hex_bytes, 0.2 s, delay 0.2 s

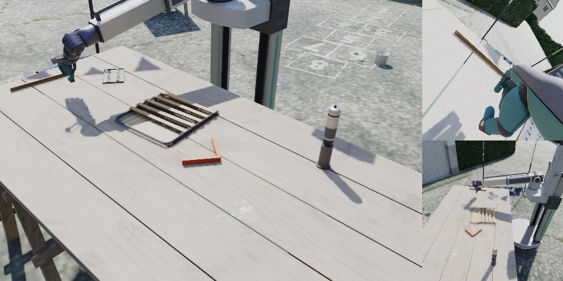R -604 784 1614, 1 100 6, -65 -5 76, 15, tips 17 24 103, 17 71 105, 6 37 87, -9 32 78, -18 32 70. Base. Camera 853, 1 56 83, 100 -1 0

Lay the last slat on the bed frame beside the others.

8098048098087FE800D8780080080080080080080080080080080080080080080085C58D800
